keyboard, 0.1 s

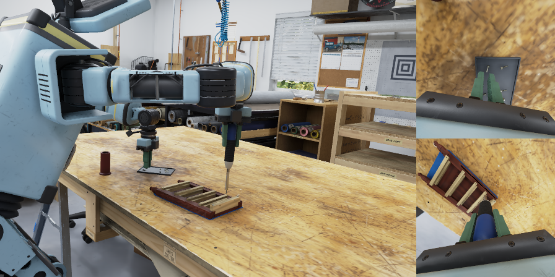R 89 230 1137, 0 100 -1, 98 0 22, 32. L -236 415 1459, -1 100 0, 34 0 94, 10. Base. Camera 447, 1 19 98, 100 -6 0

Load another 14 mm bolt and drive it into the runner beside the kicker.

R> x32 L> a2 f2 w1 q1
